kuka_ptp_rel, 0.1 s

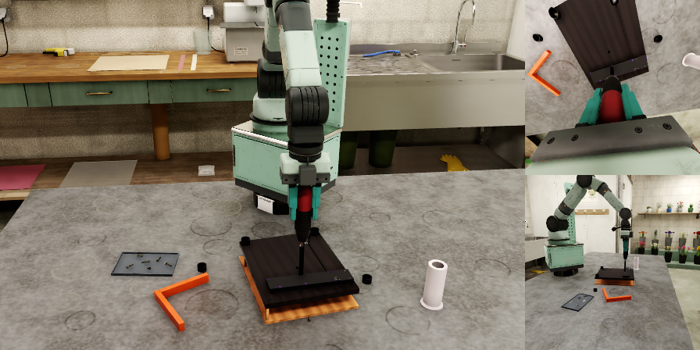R joints -40 37 5 98 -5 43 4, 371 323 221, 2 2 -100, -68 73 0, 34. Camera 1141 840 712, -71 -58 -40, -63 78 0

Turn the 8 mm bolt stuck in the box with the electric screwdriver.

GRIP(0.0)
